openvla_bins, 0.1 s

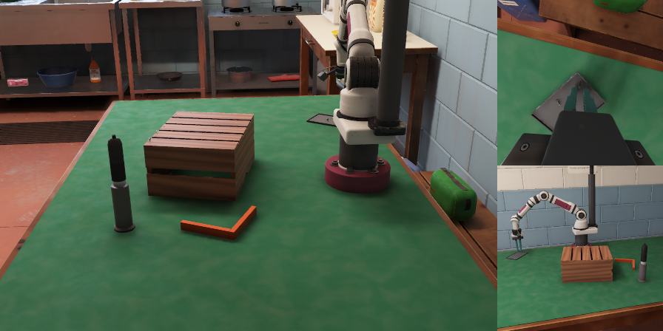R 341 -176 1929, 11 91 39, 18 37 -91, 12. Camera 1376, -2 -92 -39

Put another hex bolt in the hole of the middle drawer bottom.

128 129 128 128 128 128 38
